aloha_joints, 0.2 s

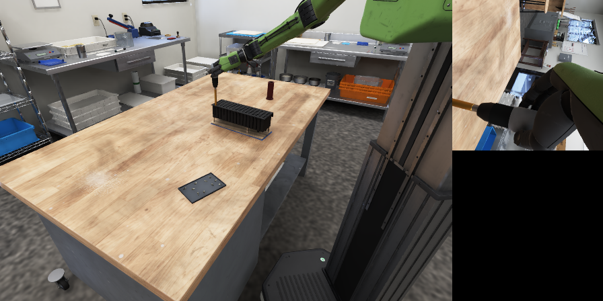R joints -21 64 49 36 -4, 384 -702 276, 61 -62 -50, 71 70 1, 26, tips 14 25 124, 24 66 126, 6 65 125, -10 43 56. Torso joints 904. Base. Camera 487 495 606, -11 -84 -54, -99 13 0
[-0.367, 1.119, 0.860, 0.632, -0.077, 0.27, 0.014, 0.025, 0.124, 0.024, 0.066, 0.126, 0.006, 0.065, 0.125, -0.010, 0.043, 0.056, 0.904, 0.000, 0.000, 0.000]

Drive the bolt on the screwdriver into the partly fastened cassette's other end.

[-0.368, 1.115, 0.860, 0.629, -0.079, 0.12, 0.020, 0.061, 0.110, 0.021, 0.046, 0.119, 0.005, 0.049, 0.118, -0.010, 0.043, 0.056, 0.904, 0.000, 0.000, 0.000]
